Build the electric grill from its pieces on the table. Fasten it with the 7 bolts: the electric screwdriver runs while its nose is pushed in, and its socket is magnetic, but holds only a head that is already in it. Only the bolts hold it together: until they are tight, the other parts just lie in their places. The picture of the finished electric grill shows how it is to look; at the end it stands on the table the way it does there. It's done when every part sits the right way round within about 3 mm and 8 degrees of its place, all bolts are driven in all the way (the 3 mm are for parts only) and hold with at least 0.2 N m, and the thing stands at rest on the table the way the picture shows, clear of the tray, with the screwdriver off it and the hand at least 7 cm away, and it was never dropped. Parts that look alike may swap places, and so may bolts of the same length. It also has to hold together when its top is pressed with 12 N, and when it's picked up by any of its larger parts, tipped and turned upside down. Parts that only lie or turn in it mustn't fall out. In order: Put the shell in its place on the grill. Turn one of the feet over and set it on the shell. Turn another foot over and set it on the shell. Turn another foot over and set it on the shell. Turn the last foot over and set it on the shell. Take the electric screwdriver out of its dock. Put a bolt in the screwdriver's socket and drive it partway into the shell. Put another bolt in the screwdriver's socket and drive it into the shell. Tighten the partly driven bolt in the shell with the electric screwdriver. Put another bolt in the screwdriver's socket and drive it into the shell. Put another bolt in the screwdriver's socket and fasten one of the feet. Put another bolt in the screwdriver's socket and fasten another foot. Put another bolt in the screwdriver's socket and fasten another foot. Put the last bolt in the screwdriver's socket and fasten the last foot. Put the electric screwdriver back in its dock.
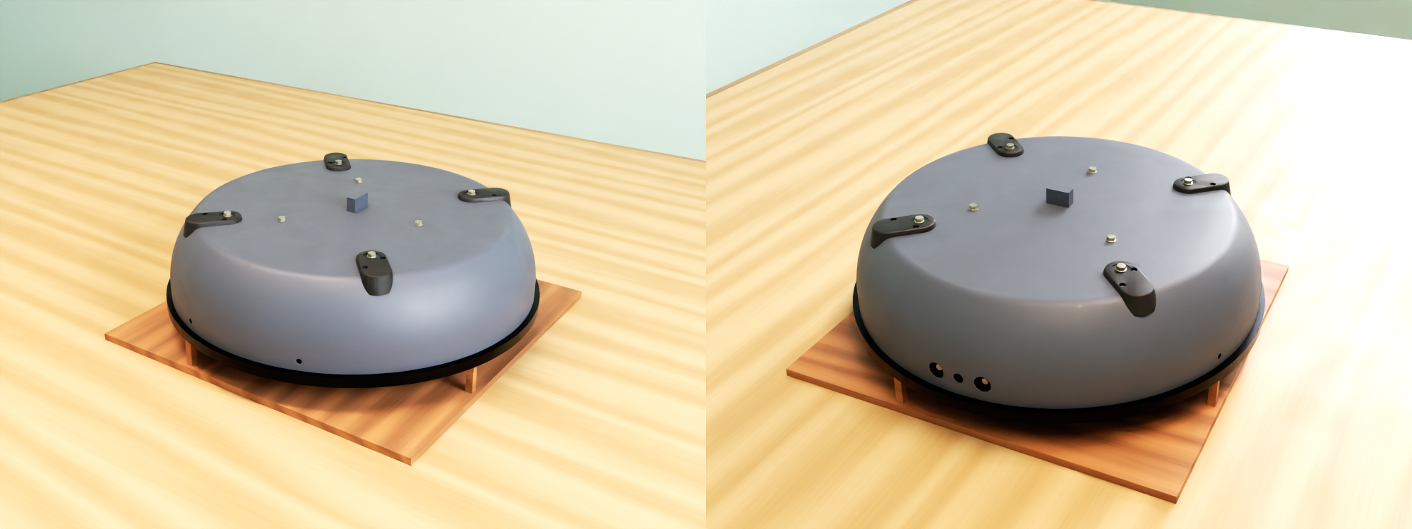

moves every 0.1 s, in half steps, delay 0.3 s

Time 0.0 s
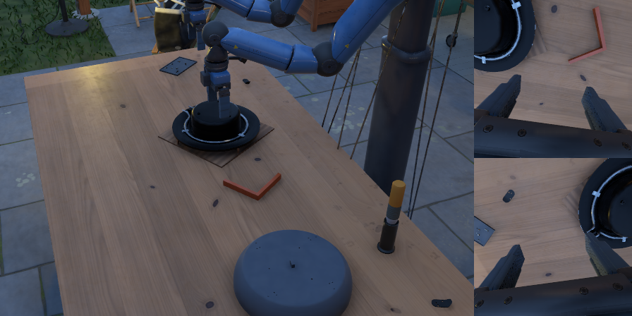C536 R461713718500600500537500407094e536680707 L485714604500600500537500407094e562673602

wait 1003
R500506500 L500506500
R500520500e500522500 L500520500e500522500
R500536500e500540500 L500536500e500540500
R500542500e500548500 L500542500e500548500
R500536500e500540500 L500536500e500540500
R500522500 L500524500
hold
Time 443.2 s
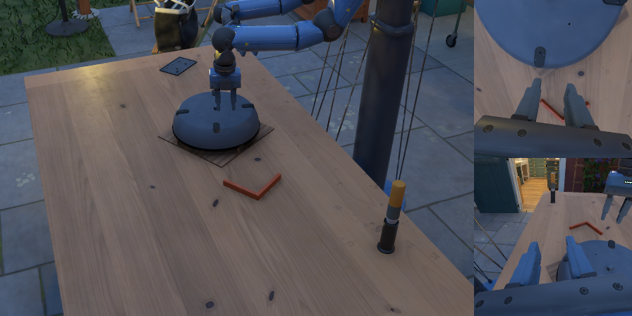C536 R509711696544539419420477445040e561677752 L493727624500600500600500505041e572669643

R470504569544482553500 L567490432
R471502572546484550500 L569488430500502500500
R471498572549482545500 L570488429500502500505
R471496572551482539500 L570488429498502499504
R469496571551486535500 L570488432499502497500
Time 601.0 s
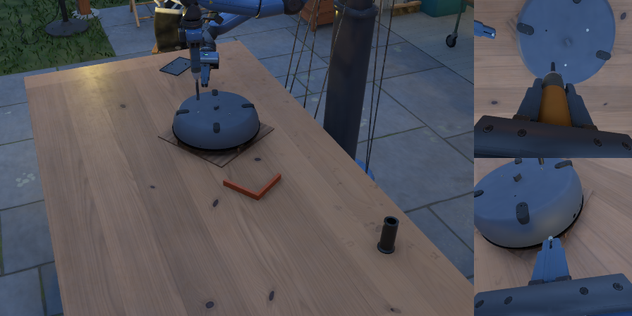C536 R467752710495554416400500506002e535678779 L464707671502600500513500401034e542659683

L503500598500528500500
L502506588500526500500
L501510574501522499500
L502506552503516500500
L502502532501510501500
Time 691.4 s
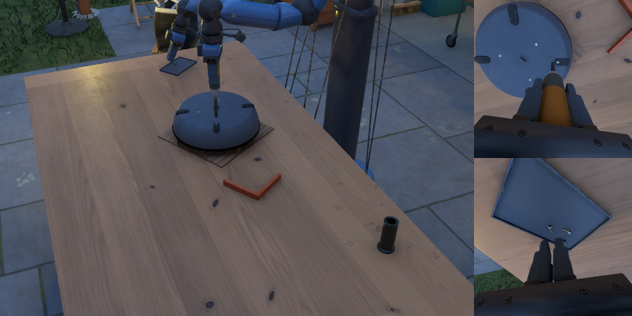C536 R425766792466594491526500404009e515674785 L481709640502600500491500400034e552664670

R503512500
R501510499
R501506499500500500491
hold
R501502501
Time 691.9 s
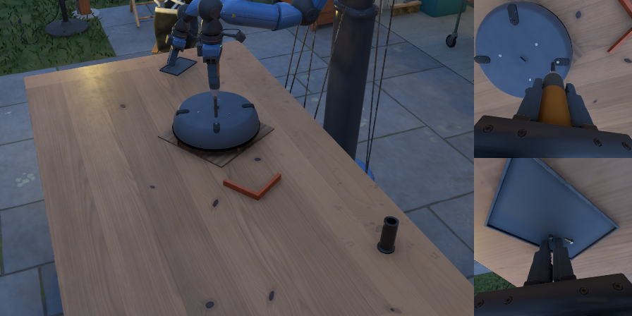C536 R425771792466594491528500404009e511673786 L480709640502600500491500400034e552664670

hold
hold
hold
hold
hold
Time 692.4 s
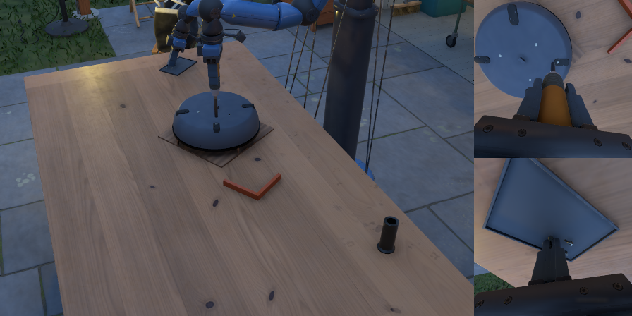C536 R425771792466594491528500404002e511673786 L481709640502600500491500400034e552664670

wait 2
R500498500
R499486501
R501472499499502499500
R507462490494506497500
R515462470484516496500
R530474440469532492500
R541484417456544488500
R544488409452548484500
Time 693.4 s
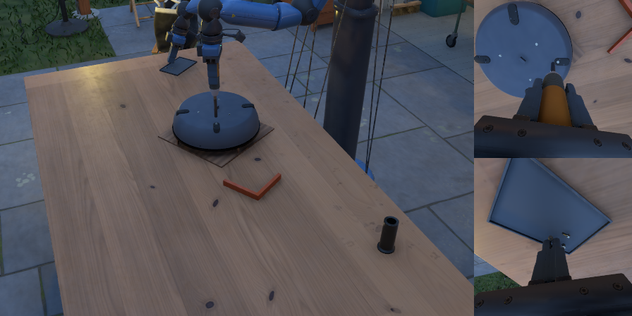C536 R426766791467594490525498403002e515674785 L480709640502600500491500400034e552664670

R544488406452548478500
R544486409453546474500
R544486412454544470500
R544484412454544467500
R545486413457544464500
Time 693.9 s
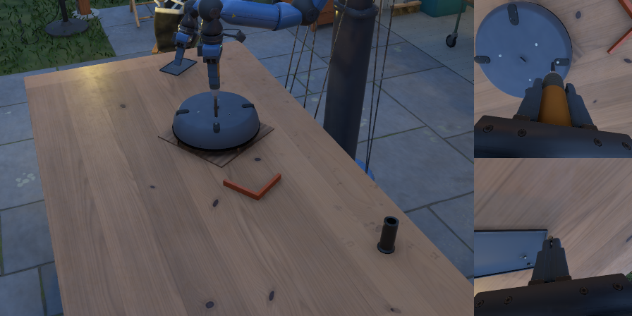C536 R437761767472589464479458412002e528677782 L480709640502600500491500400034e552664670

R547486411458542460500
R549488409458540457500
R546486409461538454500
R547484411462536453500
R547482414465534450500
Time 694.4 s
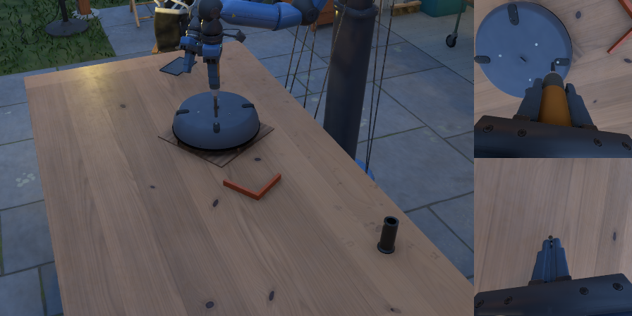C536 R449757743481578440432446451002e534678780 L480709640502600500491500400034e552664670

R545482419467532448500
R544484423469530448500
R538486434474524452500
R526490453481516465500
R516496471490510479500
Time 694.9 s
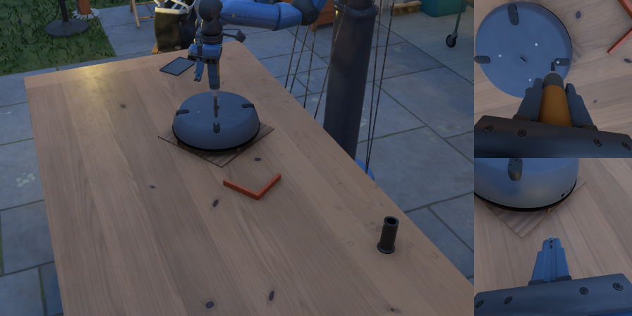C536 R461753721490563423405472490002e535678780 L480709640502600500491500400034e552664670

R507498487496506490500
R503498497497502497500
hold
hold
hold
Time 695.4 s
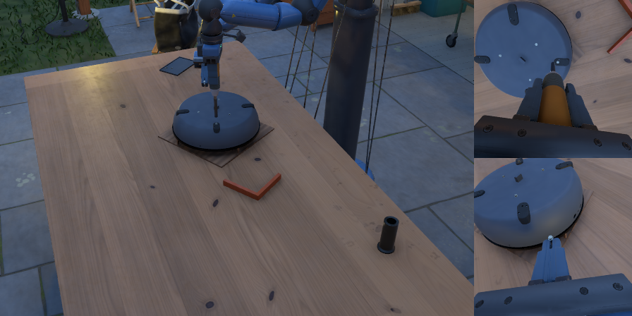C536 R467751710495554416400500506002e535678779 L480709640502600500491500400034e552664670

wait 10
L500496503
R500500500 L497494517500496500500
R499502501503500500500 L495492534500494500500
L491490555500490500500
L487486577500484500500
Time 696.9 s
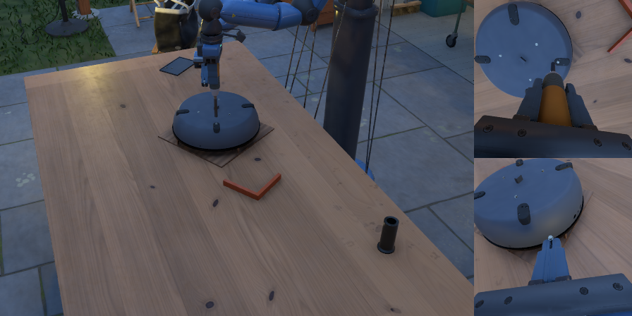C536 R467751710495553416400500506002e535678779 L480709641501600500492500400034e552664671

R501498501 L482486588500482500500
L478488592500480500500
L479490594500480500500
L479492594501480501500
L479496597501480501500
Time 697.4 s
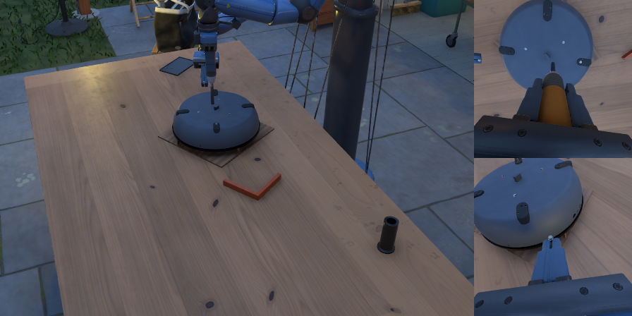C536 R467751710495554416400500506002e535678779 L476706662502600499507499400034e551665679

L479498599501480499500
L481502598501480499500
L482506596501480501500
L485508588501482501500
L486508578500484500500
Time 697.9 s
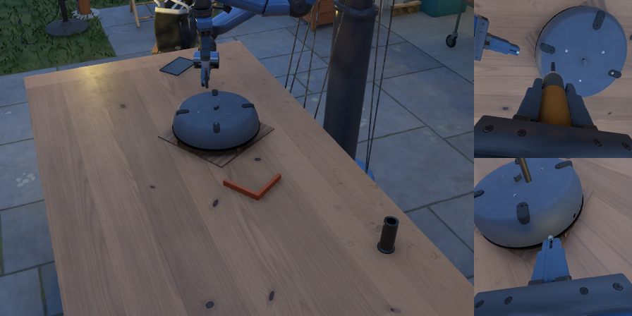C536 R467751710495554416400500506002e535678779 L470706689502600500526499403034e547663689

L488504558500488500500
L492502537501494501500
L496500518501496501500
hold
hold
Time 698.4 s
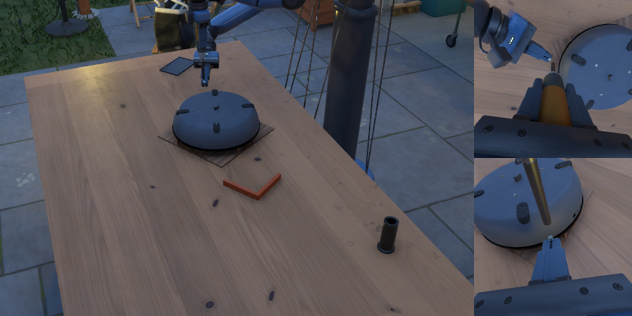C536 R467751710495554416400500506002e535678779 L466709707502600500538499408034e544661696

L501496499
hold
hold
hold
hold
hold
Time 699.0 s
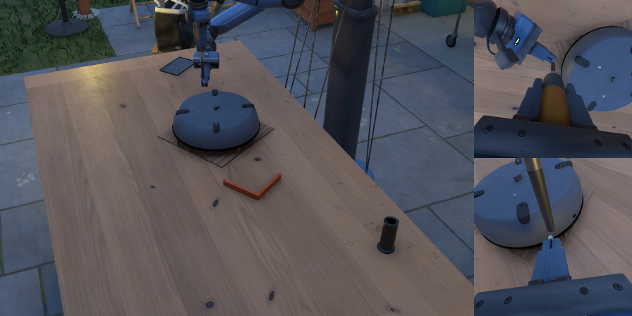C536 R467751710495554416400500506002e535678779 L466709708501600500539500408034e544661697

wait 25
R499492499
R494484497
R496482499
R499484501
R501490501
R500494500
R500496500
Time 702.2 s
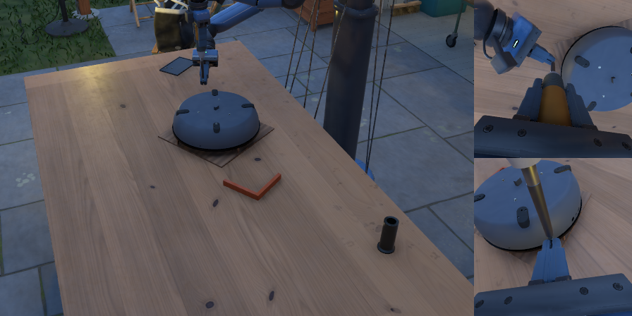C536 R466748710495554416400500506002e536678780 L466709708501600500539500408034e544661697

R500494500
hold
R500496500
hold
hold
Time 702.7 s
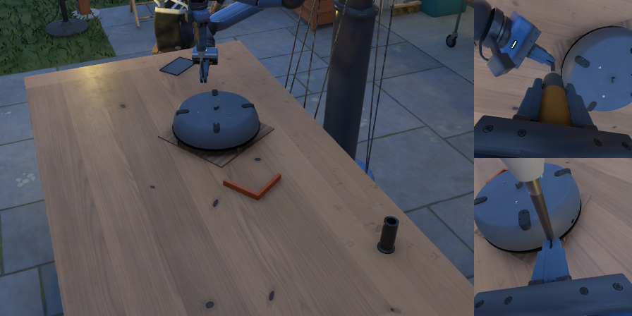C536 R466747710495555416400500506002e537678780 L466709708501600500539500408034e544660697

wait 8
R500496500
hold
hold
hold
R500496500497500500500
hold
hold
hold
hold
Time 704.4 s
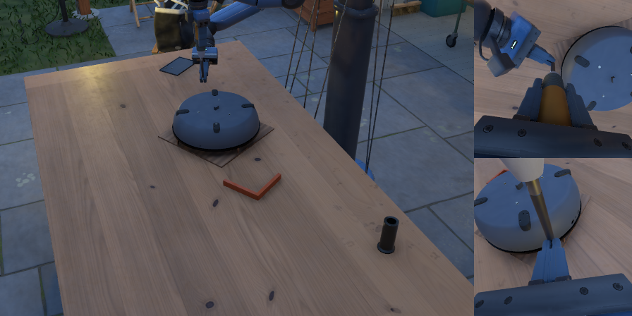C536 R466747710495554416400500506002e536678780 L466709708501600500539500408034e544661697

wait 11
R501498501500500500514
R500498500500500500508
hold
hold
hold
hold
hold
hold
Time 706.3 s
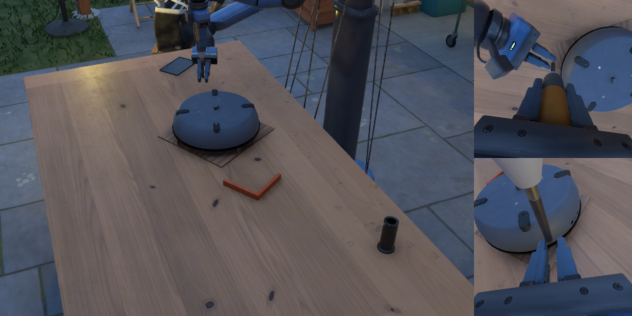C536 R466746709495554416400500506016e536678780 L466709708501600500539500408034e544661697

hold
hold
R503498503
R503496514
R503494523 L500494500
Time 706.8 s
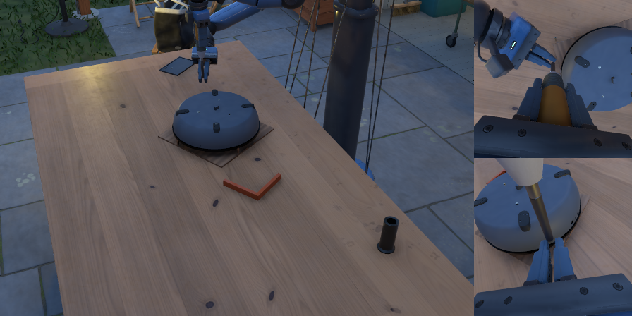C536 R466747710495554416400500506010e536678780 L466709708501600500539500408034e544661697

R502492524 L500482497
R500494517 L498476484
R500496508 L491484458
L482496432
L479502418
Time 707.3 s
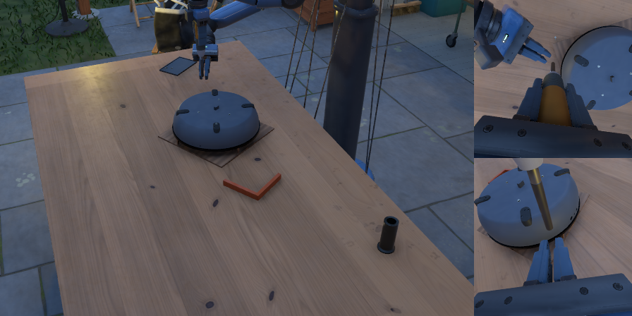C536 R466745714495554416400500506010e538678780 L465706707501600500539500408034e543660696

L479502413
L477502408
L477504408
L477502411
L477502414
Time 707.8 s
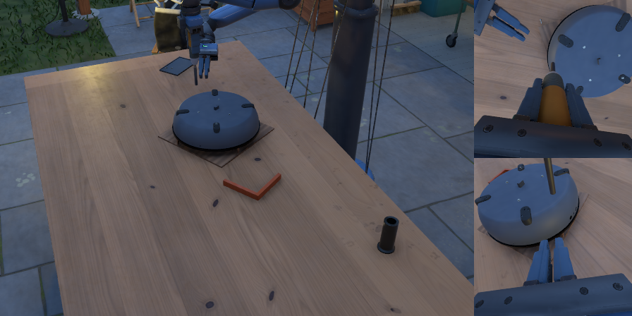C536 R466745715495554416400500506010e539678780 L460707684501600501539500408034e539657687

L477500423
L480498437
L487496456
L494496475
L500498489
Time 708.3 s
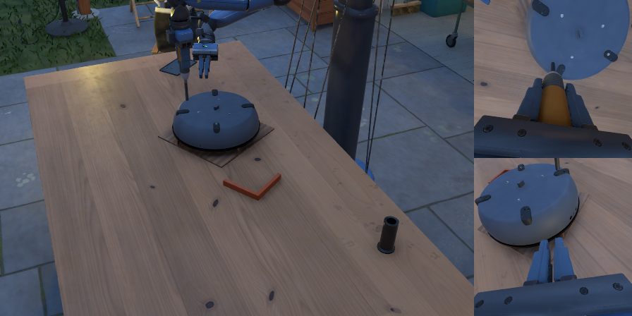C536 R466745715495554416400500506010e539678780 L453708662501600501539500408034e531649677

hold
hold
hold
hold
hold
